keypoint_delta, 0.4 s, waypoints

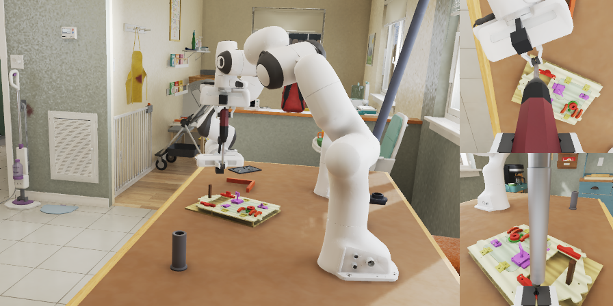R -12 461 1835, 18 9 -98, -98 0 -18, 2. L -11 242 1821, 0 100 0, 99 0 -16, 34. Camera 590, 1 22 98, 100 -4 0

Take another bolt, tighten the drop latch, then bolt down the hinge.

R500500500496500499505500501 L501503499467500507534500496
